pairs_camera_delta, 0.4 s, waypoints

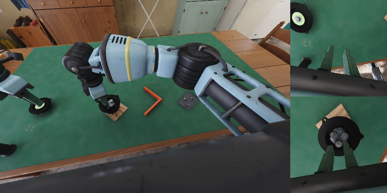R -180 17 459, -1 58 81, 49 71 -51, 22. L -407 19 381, 0 57 82, 96 23 -16, 23. Head -10 55. Camera 495, 0 -57 -82

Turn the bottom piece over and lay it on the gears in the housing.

R: position x=+0 y=-9 z=-13 rotation rx=+0.0 ry=+0.0 rz=-0.1 | L: position x=+0 y=+0 z=+0 rotation rx=+0.0 ry=+0.1 rz=+0.0 | head pan=+0.1 tilt=+0.0
